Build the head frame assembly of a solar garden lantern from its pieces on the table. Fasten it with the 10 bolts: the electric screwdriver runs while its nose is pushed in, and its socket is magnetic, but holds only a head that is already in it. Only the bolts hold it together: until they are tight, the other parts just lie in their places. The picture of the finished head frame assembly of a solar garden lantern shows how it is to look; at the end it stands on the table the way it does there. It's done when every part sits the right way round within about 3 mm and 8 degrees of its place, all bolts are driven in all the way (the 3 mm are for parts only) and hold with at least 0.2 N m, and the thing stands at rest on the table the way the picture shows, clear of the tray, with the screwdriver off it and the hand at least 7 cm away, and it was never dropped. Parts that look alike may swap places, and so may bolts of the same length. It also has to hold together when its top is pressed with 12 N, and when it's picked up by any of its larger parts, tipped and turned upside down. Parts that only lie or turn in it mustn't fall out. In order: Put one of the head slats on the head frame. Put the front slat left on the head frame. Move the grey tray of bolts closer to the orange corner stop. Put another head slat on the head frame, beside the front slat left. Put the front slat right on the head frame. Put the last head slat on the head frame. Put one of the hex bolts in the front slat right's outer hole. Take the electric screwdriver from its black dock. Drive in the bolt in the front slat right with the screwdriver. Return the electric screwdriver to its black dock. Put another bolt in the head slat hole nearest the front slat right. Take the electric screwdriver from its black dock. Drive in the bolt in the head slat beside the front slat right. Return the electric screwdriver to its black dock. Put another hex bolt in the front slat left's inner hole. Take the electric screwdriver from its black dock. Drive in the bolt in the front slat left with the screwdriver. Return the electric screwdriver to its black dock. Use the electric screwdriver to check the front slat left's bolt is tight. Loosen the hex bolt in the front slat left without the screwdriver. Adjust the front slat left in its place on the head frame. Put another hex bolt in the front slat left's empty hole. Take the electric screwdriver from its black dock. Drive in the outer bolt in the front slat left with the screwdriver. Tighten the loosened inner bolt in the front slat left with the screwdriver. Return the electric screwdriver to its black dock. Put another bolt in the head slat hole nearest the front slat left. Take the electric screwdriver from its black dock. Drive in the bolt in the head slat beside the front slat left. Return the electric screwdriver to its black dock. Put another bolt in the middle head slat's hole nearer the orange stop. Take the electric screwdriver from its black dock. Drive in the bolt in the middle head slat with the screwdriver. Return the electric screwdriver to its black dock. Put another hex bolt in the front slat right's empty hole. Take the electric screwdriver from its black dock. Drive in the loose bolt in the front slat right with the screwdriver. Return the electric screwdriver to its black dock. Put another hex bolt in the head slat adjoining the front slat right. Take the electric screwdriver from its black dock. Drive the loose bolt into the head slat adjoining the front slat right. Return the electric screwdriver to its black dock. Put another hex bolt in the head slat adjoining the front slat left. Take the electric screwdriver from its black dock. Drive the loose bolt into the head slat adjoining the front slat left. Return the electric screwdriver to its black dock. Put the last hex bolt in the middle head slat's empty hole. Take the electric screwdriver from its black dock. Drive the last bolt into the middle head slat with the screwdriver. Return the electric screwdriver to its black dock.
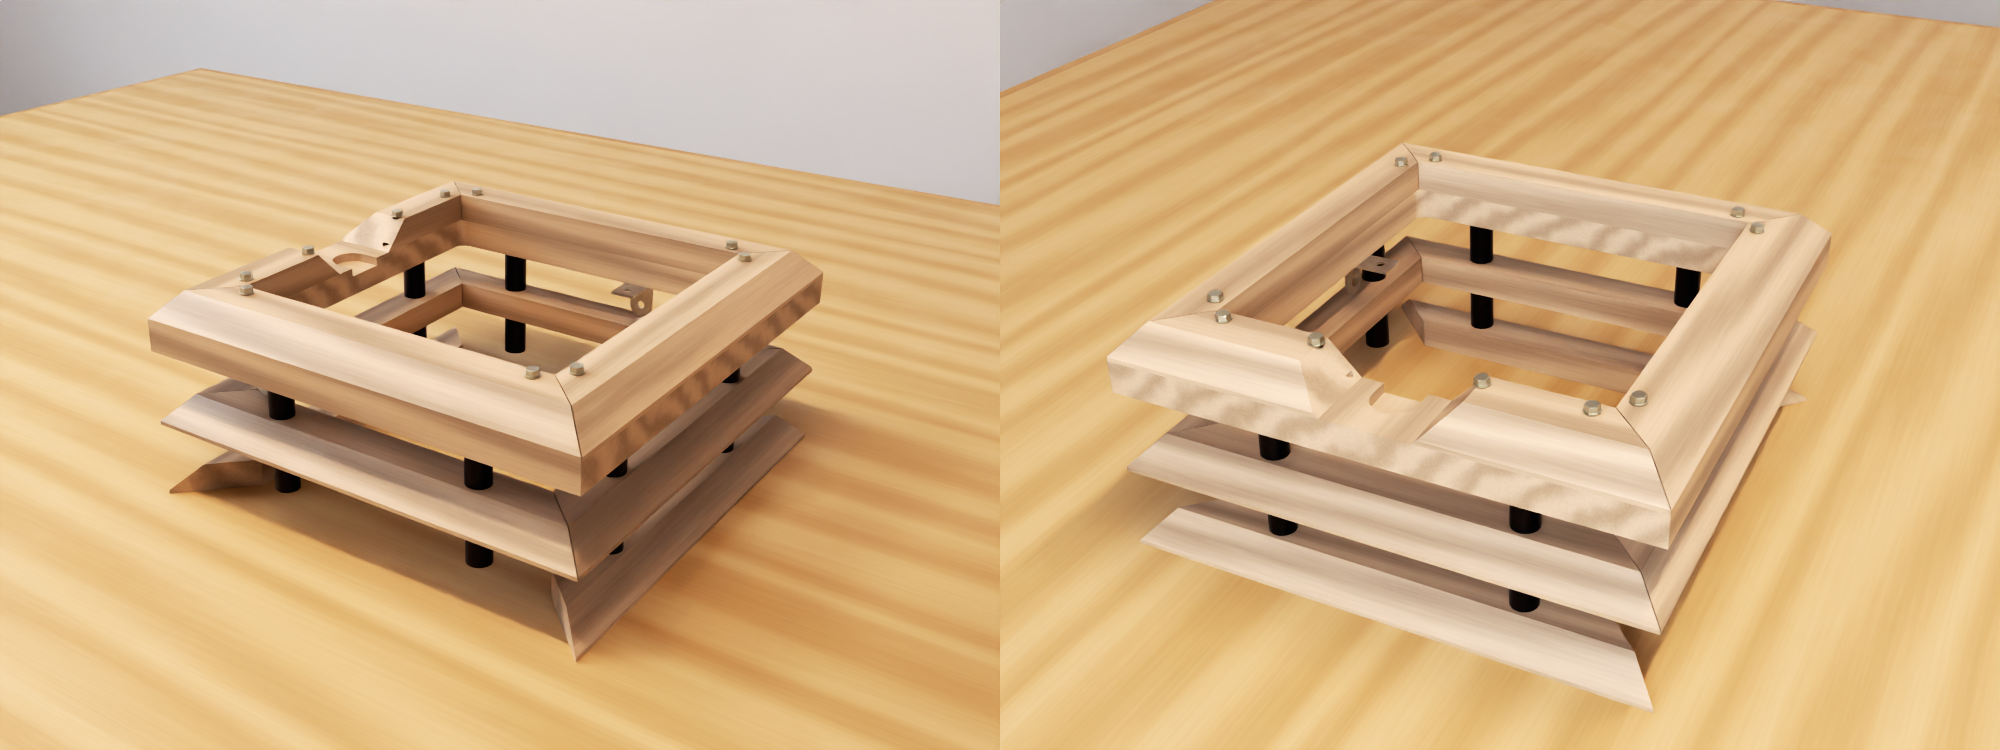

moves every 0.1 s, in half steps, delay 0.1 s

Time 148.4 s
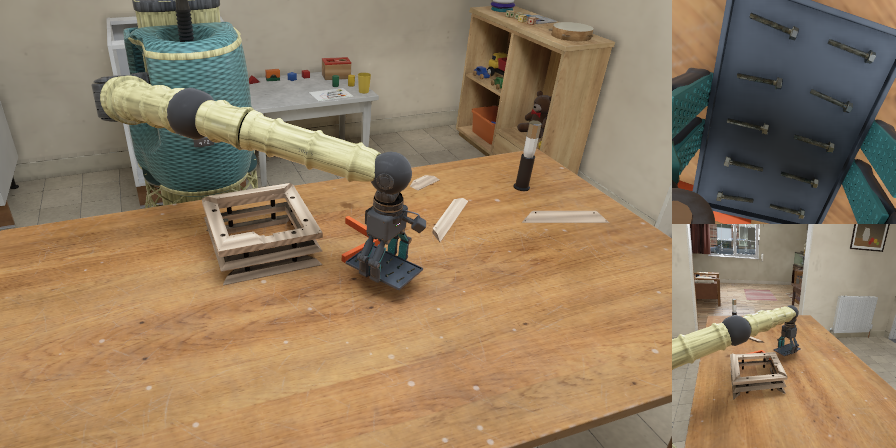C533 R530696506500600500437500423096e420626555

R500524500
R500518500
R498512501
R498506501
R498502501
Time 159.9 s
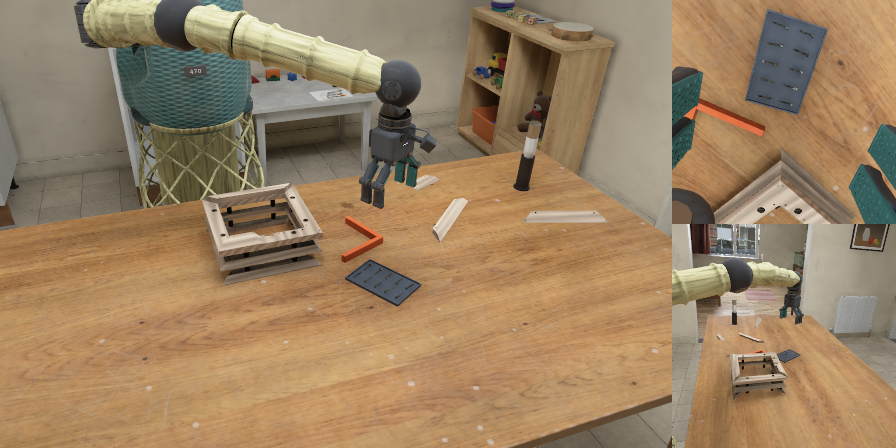C533 R530648506500600500437500423106e420575554

R459494507500496500500
R439492511502494499500
R422490514502492499500e411450456
R409486517500490500500
R400486519501488502500e395448459
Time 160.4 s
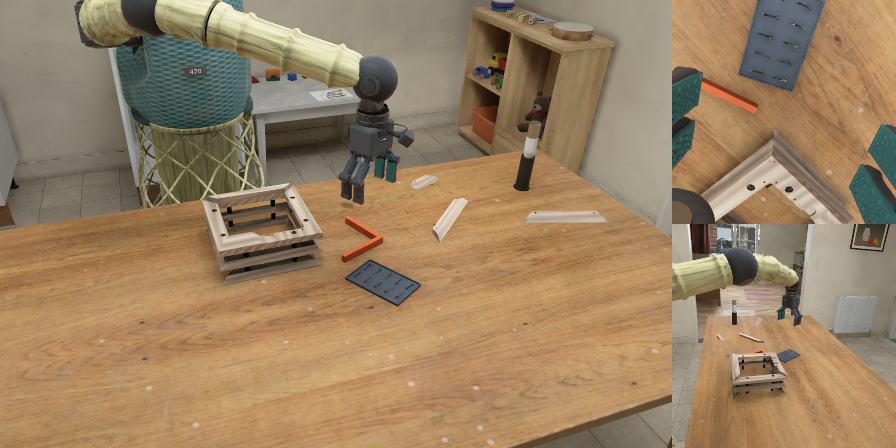C533 R517646508500600499440500420106e405565546

R395486520503488500500
R395492520503488500500
R395494520501488502500e400466478
R394492519501486502500
R394492519503486500500
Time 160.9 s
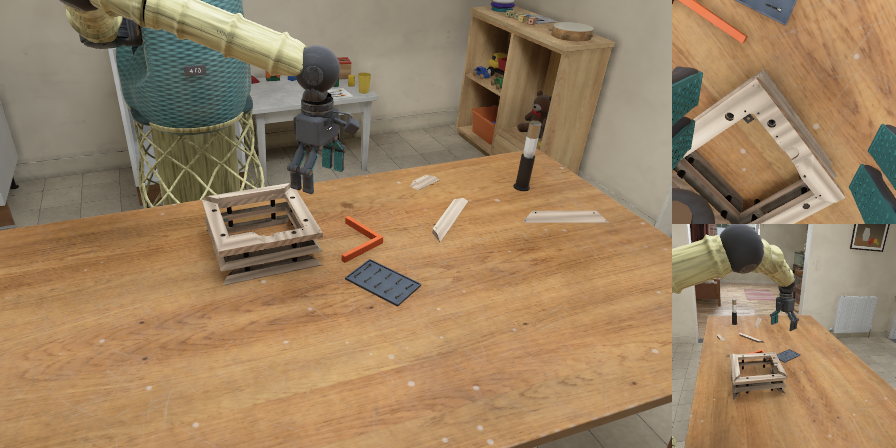C533 R490644514501600499449499414106e377551538

R393490520504488502500e397472488
R392490523503488503500
R394486522501488502500e398478498
R394488522501488502500
R394490519501488502500e397488503
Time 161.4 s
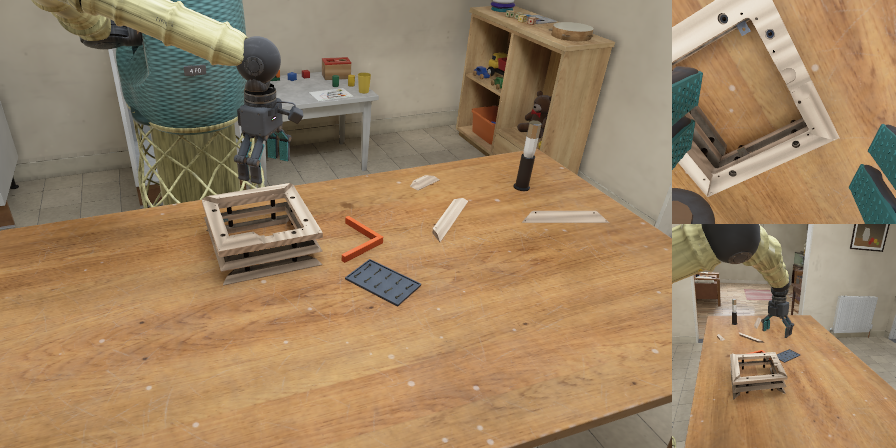C533 R462641519501600499460500408106e349543536

R394492519501488502500
R394494519501488502500e398494511
R394494519501488502500
R393492520503488503500e394502519
R393492520503488503500
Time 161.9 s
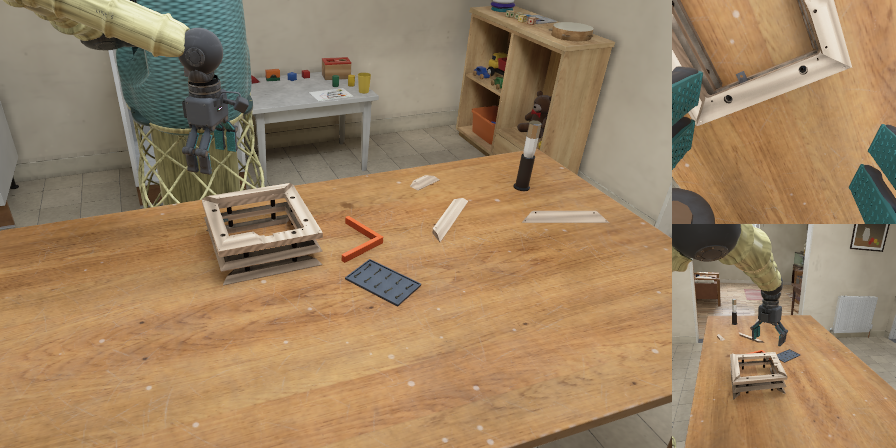C533 R433639525501600499470500404106e320540538

R394492522501488502500e393506527
R397488522501488502500
R397486522500488503500e394510534
R400486519500488503500
R406490517501490502500
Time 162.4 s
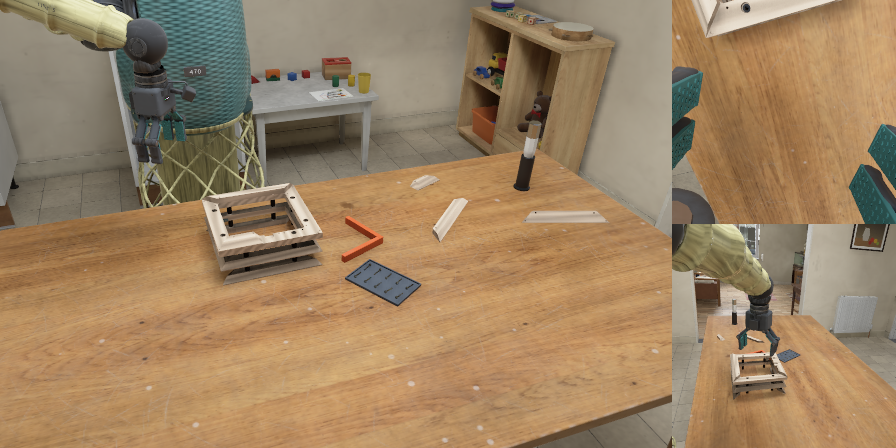C533 R405637531501600500481500402106e291542546

R417494515501490502500e415524535
R429494511501492502500
R442496508501494502500
R454498507500496503500
R468498505500496503500
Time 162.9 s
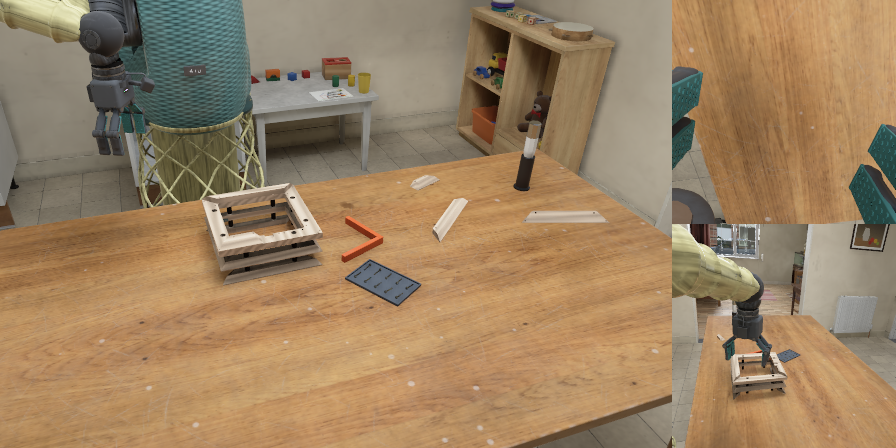C533 R384635534501600500490500401106e269548556

R483500504
R491500502
hold
hold
hold
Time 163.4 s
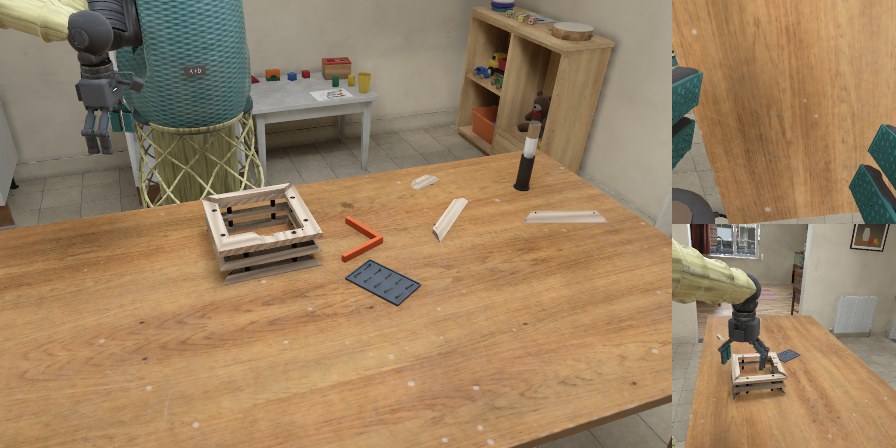C533 R379635535500600500491500400106e264549559

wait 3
B500500501
R506500501500498500500 B500500505
R514500501 B500500512
R524500501500496500500e520498486 B500500519
R531500500500494500500 B500500525
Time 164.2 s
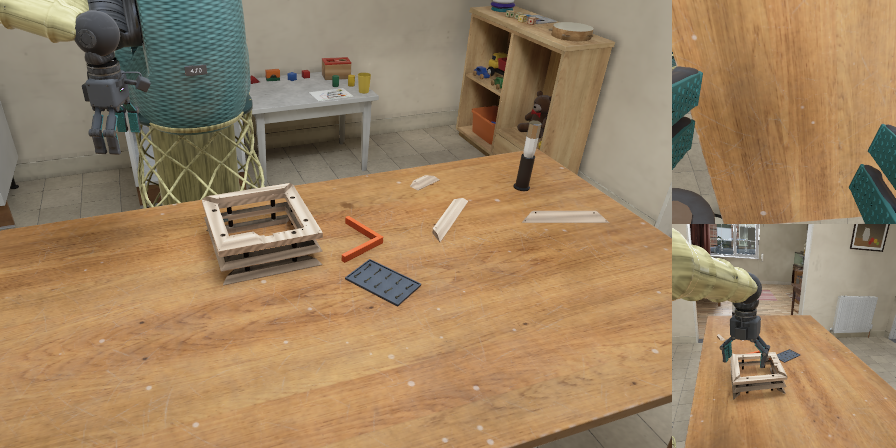C533 R384635535500600500495500400106e268548556

R534500501500494500500 B500500532
R534500501500494500500 B500500538
R534498504500494500500 B500500545
R532498505500494500500 B500500551
R532500508500494500500e532496489 B500500557
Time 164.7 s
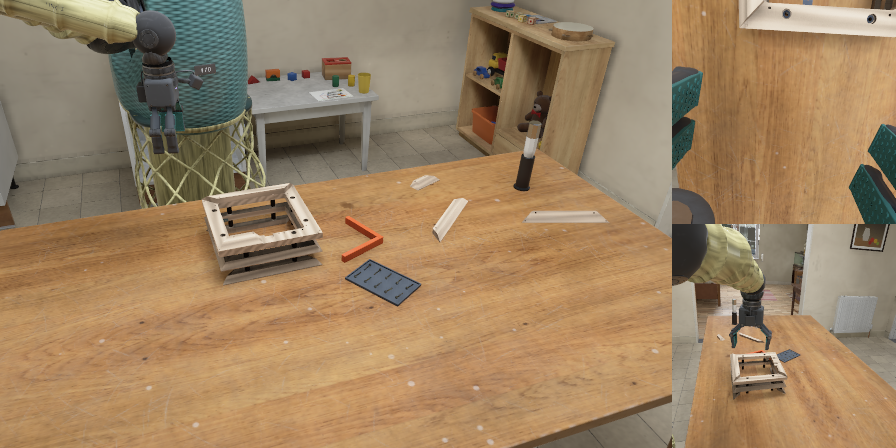C533 R414635538500600500514500401106e294546539

R530500509500494500500 B500500561
R528500509500494500500 B500500566
R525498508 B500500571
R522500511500496500500 B500500574
R519500511 B500500577
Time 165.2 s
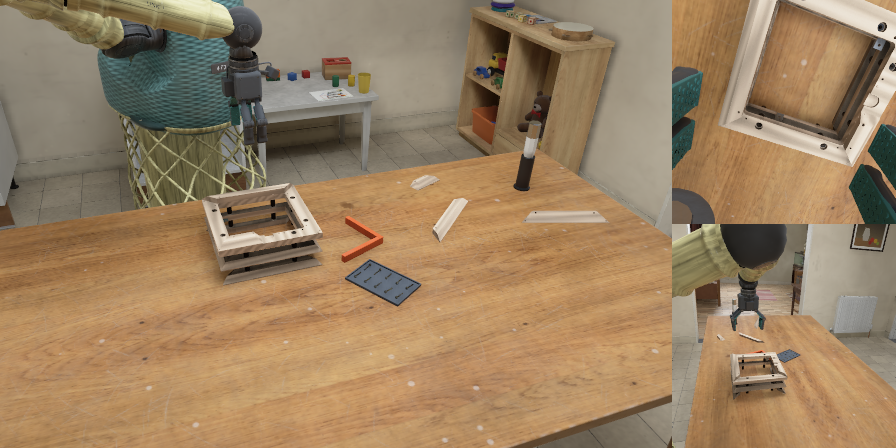C533 R456635552500600500542500409106e340544522

R516500510499496498500 B500500581
R513498510 B500500583
R512498511500498500500e513504500 B500500584
R508498509500498500500 B500500585
R505500506 B500500586
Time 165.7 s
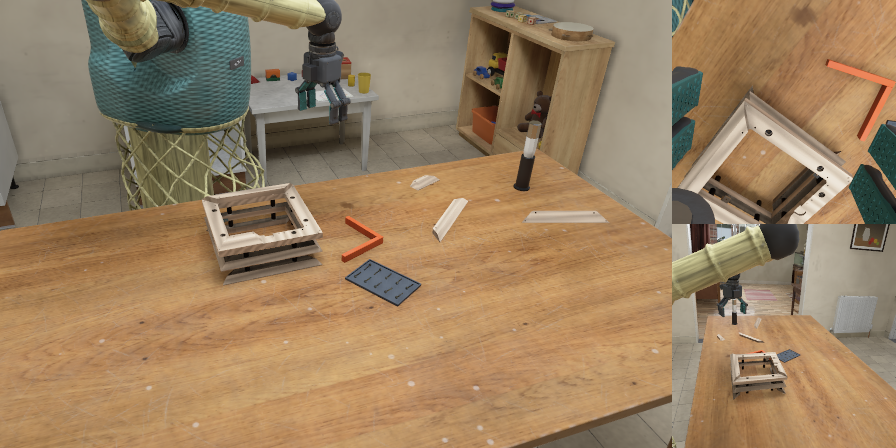C533 R497635583500600500570500428106e396543517

R504500505 B500500586
B500500585
R498500501 B500500584
R497500497 B500500583
R496498495 B500500580
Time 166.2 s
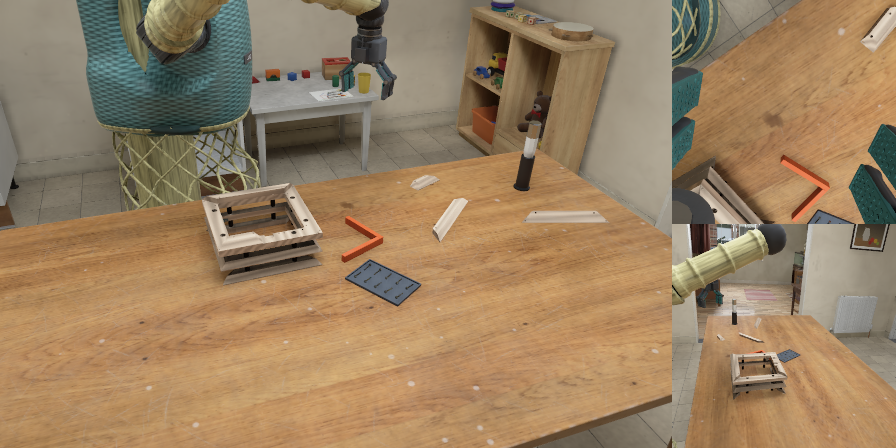C533 R524635624500600500589500454106e450543530

R497498493 B500500577
R494500489500502500500 B500500574
R494500487500504500500 B500500570
R495498484500504500500 B500500566
R495498481500504500500 B500500561
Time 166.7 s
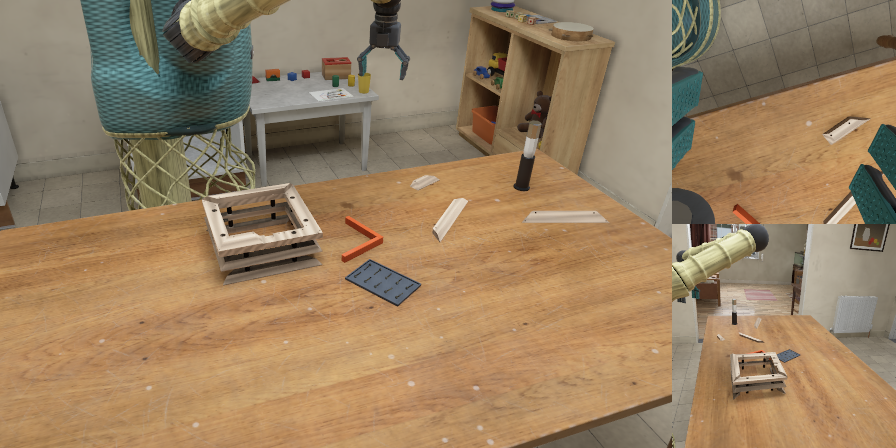C533 R536635661500600500598500478106e490543552

R495500478500504500500 B500500555
R495500475500504500500 B500500550
R497500474500504500500 B500500544
R497498474500506500500e487512472 B500500538
R497498471500506500500 B500500531
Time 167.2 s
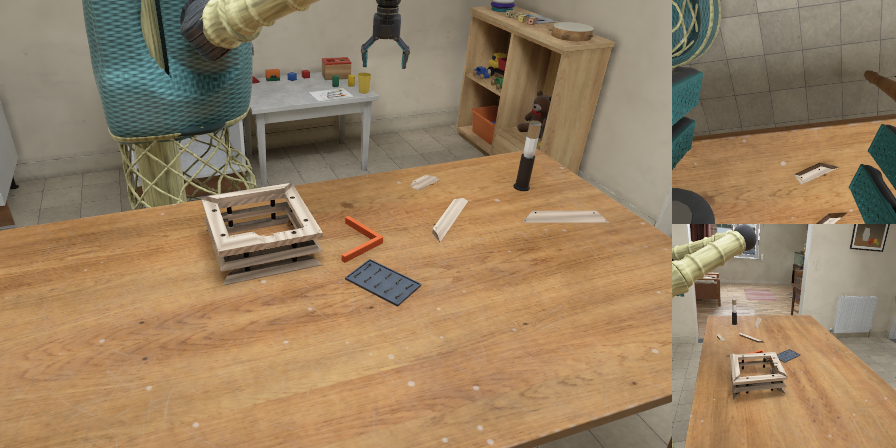C533 R538635684500600500600500493106e512544570

R498500468500506500500 B500500524
R499500467500506500500 B500500518
R499498467500506500500 B500500511
R499500467500506500500
R498500468500506500500 B505500500
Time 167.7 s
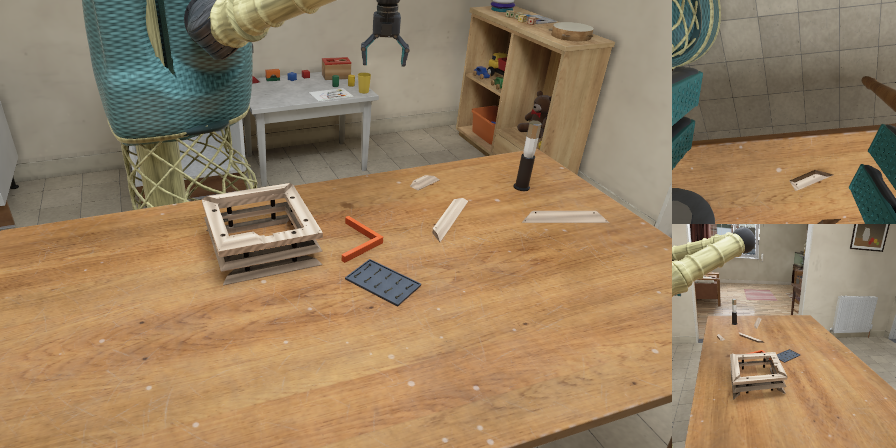C533 R538635685500600500600500494106e517548570

R498500476 B513500500
R503502487500502500500 B522500499
R505502496498502501500 B531500499
B539500499
B546500499
